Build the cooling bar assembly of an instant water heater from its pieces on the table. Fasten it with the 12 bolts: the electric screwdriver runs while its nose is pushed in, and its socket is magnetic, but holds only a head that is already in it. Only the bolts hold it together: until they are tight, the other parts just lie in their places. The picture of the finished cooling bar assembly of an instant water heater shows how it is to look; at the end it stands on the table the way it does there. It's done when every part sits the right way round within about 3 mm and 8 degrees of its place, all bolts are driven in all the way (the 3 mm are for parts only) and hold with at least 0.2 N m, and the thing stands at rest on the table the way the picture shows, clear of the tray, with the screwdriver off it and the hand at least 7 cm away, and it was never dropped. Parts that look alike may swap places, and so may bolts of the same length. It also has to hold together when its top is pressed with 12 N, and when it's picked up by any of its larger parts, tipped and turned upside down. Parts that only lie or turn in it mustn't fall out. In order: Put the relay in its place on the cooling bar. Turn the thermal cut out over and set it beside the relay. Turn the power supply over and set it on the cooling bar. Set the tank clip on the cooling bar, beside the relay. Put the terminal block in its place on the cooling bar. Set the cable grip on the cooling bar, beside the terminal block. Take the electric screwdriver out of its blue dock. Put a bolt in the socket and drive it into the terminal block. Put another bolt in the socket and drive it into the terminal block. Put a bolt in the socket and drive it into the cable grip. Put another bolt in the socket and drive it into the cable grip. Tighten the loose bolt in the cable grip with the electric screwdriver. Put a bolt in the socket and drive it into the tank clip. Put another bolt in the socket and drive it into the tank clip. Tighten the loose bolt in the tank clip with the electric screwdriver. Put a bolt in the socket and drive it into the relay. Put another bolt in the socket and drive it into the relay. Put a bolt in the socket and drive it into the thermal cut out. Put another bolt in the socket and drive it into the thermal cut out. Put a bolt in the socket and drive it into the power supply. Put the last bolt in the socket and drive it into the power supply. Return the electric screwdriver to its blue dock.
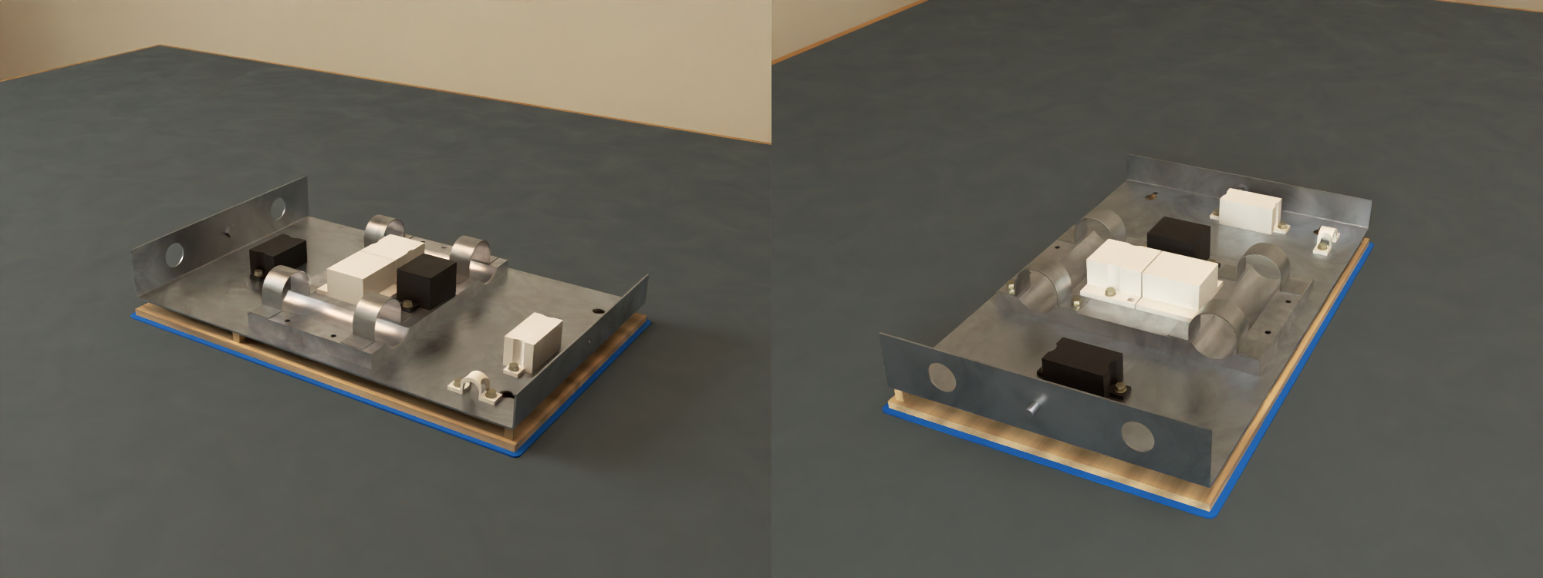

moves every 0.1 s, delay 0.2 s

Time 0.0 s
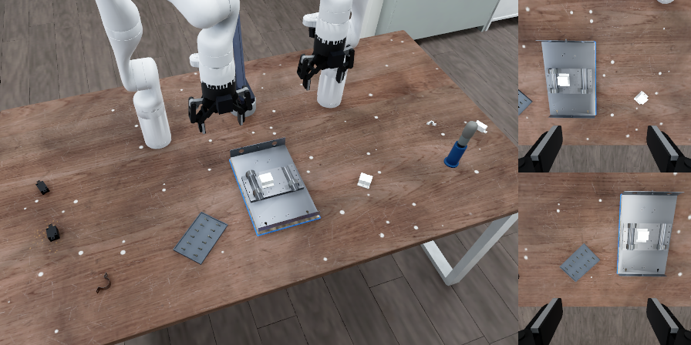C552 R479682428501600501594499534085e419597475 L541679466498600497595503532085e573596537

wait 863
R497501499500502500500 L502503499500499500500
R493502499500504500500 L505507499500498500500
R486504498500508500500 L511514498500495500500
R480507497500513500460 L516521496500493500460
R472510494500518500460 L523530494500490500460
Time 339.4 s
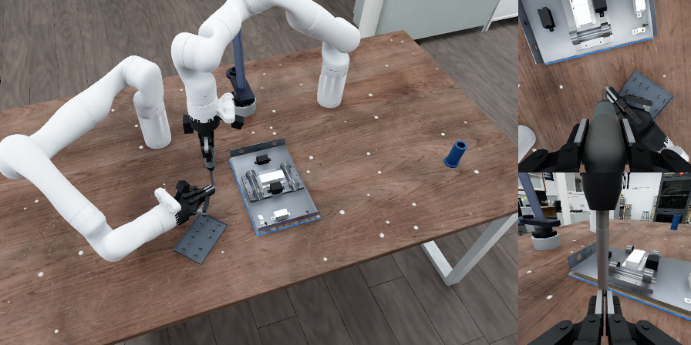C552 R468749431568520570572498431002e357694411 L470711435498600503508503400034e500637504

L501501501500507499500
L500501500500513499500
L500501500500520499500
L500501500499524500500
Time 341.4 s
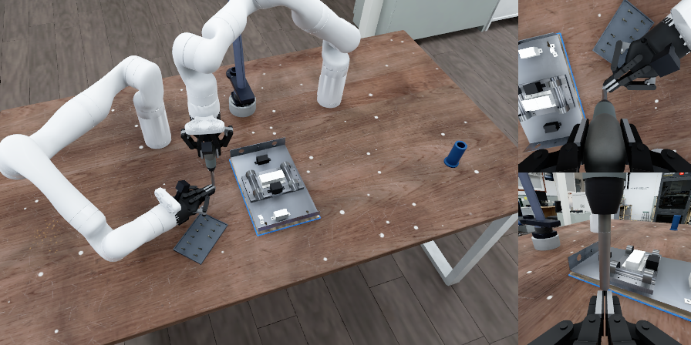C552 R468749431568520571572498431001e357694411 L471712431503600502400503498034e507633501

hold
hold
hold
hold
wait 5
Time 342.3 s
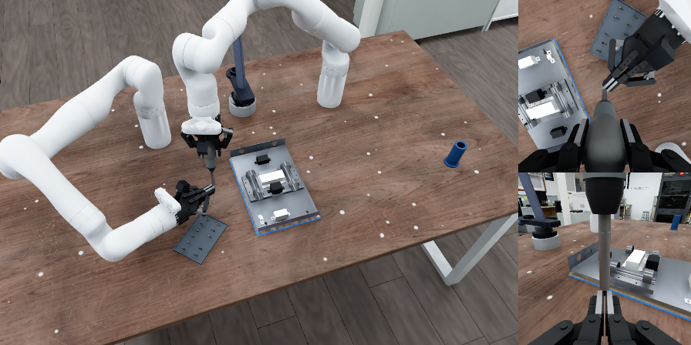C552 R468749431568520571572498431001e357693411 L471712431503600502400503502034e507633501

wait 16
R500500500500500500514
R500500500500500500504
hold
R500500500
hold
R499500500 L500497500
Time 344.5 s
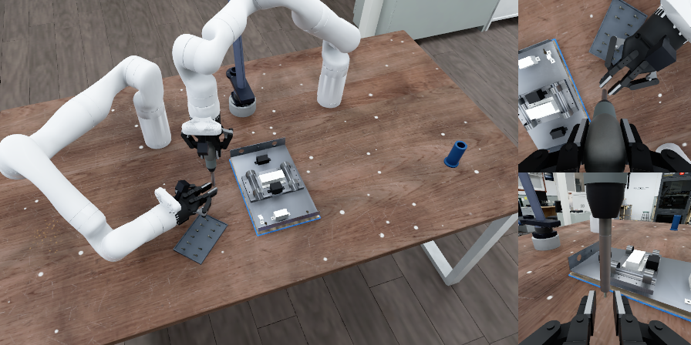C552 R468749431568520571572498431009e357693411 L471713431504600502400503502034e507633501

R498500499 L500496500
R496499496 L500494500
R494498494 L501492499
R493498491500500502500 L508491498
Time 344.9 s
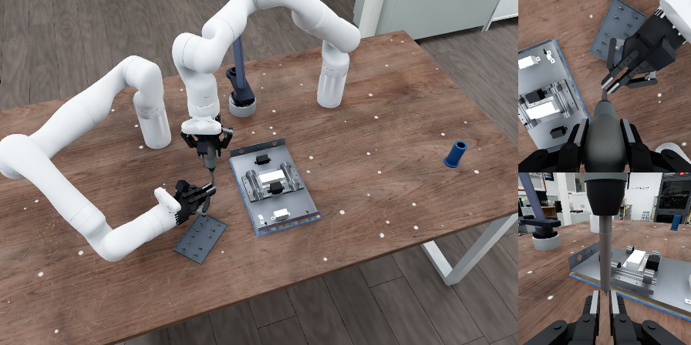C552 R468749431568520571572498431010e356693411 L471712431503600502400503502034e507633501

R492498488500500504500 L516492496
R493499485499502509500 L528496493
R494501483498504514503 L537499491
R495503482497505521503 L546504489
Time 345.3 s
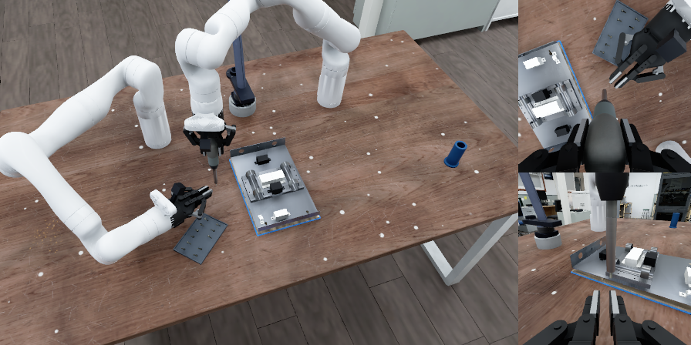C552 R465748427567523570572501430010e357689411 L475709429503600502400503502034e510630501

R496505481497507526503 L552508488
R498505480496510529495 L555512488
R499507479495512530500 L556512488e519490497
R499506478493514530500 L554514489
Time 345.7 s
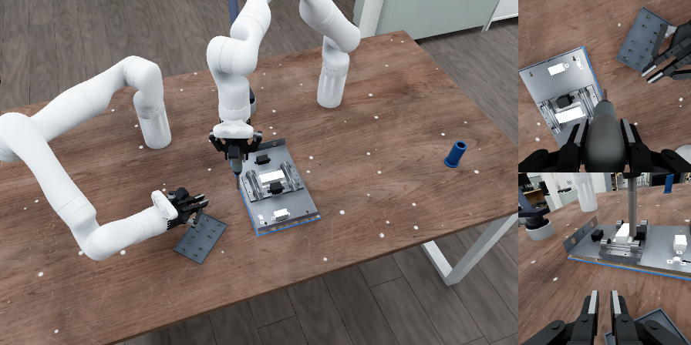C552 R464750420563543564564518425013e362673411 L492711425503600502400503502034e517625500

R498506479493515529500 L551515490
R497505479492516528500 L543514491
R497507479491517527500e558445519 L535511492
R498507479489518524500e569446523 L525508494
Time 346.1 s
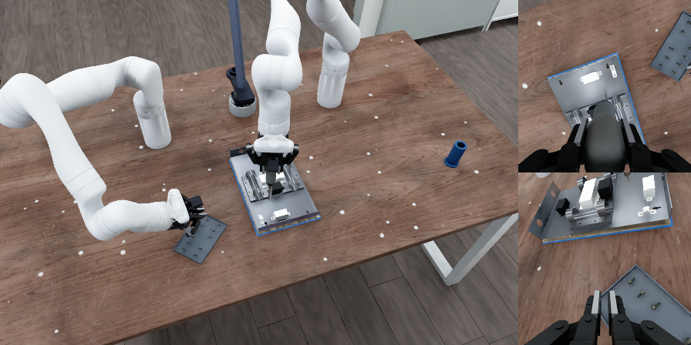C552 R464754411550572549536534413007e377649414 L515717420503600502400503502034e525622498

R498507480489518522500e573454526 L517507496
R497507481488518521500e571464527 L509505498
R498507483488518519500e569473527 L504502499
R498506484488517517500e567481527
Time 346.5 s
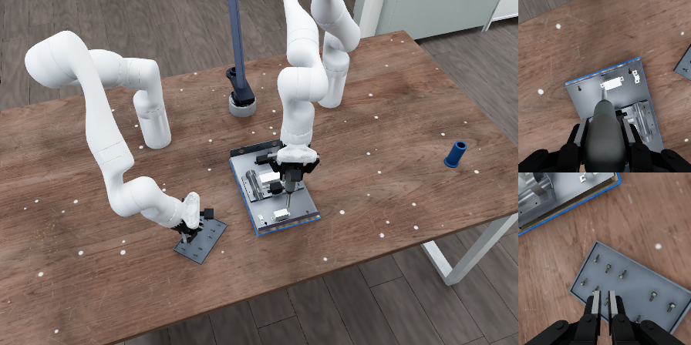C552 R462759401530591528500529404007e404628422 L526721417503600502400503502034e529622495

R497506485488515515500
R498506487489513513500
R499505491492510510500
R500504495495507507500
